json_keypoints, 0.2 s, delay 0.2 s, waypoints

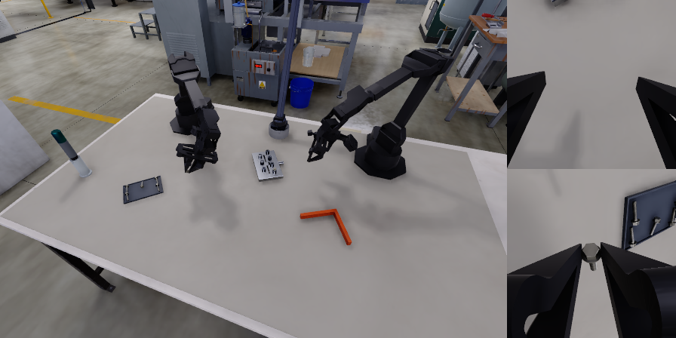R 444 -238 88, 20 -53 -82, 54 -64 54, 13. L 238 192 113, 1 -32 -95, -100 0 -1, 66. Camera 967 231 738, -66 -25 -71, -34 94 -2
{"right": {"points": [420.1, -173.7, 187.1, 434.6, -226.9, 79.2, 452.8, -248.3, 97.4]}, "left": {"points": [237.1, 230.2, 227.1, 195.0, 192.1, 113.0, 281.0, 192.5, 113.5]}}

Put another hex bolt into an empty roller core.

{"right": {"points": [385.2, -152.6, 189.7, 414.9, -203.6, 84.2, 429.0, -222.1, 101.1]}, "left": {"points": [237.7, 228.9, 226.4, 194.5, 191.4, 112.5, 280.5, 192.1, 112.2]}}
